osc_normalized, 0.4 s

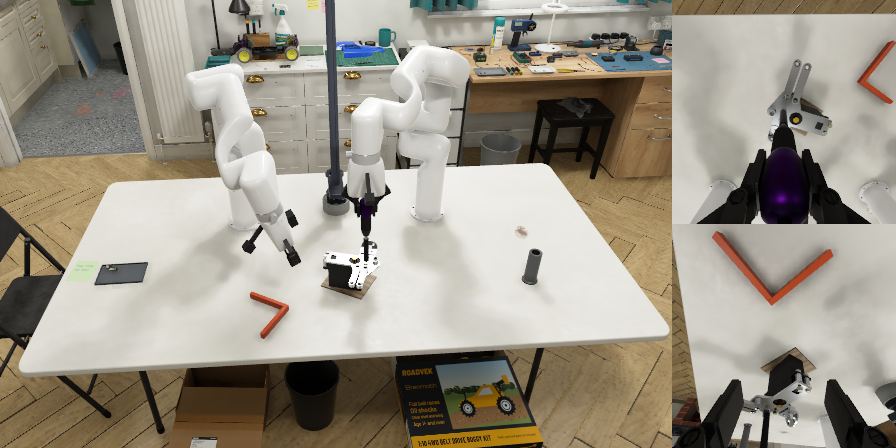R 497 -160 955, -10 27 -96, -94 -35 0, 80. L 458 58 1065, 2 1 -100, 0 -100 -1, 35. Camera 1769 -90 1938, -82 4 -58, 6 100 -2

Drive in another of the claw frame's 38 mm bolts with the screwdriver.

[0.000, 0.000, 0.000, 0.000, 0.000, 0.000, -0.79, -0.084, -0.271, 0.092, 0.000, 0.000, 0.000, 1.00]
